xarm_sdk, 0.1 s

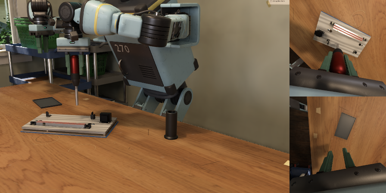R 391 -303 239, 0 0 -100, 94 34 0, 30. L 491 111 204, 1 0 -100, 71 -71 1, 32. Base. Camera 1118 1070 409, -69 -67 -26, -69 72 0
right.set_servo_cartesian([390.7, -303.0, 238.8, 179.8, 0.2, 109.6])
right.set_gripper_position(230)
left.set_servo_cartesian([490.8, 111.1, 204.0, 179.6, -0.4, 44.9])
left.set_gripper_position(250)
base.move(0.0, 0.0, 0.0)

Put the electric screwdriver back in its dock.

right.set_servo_cartesian([390.7, -302.9, 238.5, 179.8, 0.3, 109.6])
left.set_servo_cartesian([470.6, 159.5, 215.3, 179.9, -0.2, 44.9])
left.set_gripper_position(175)
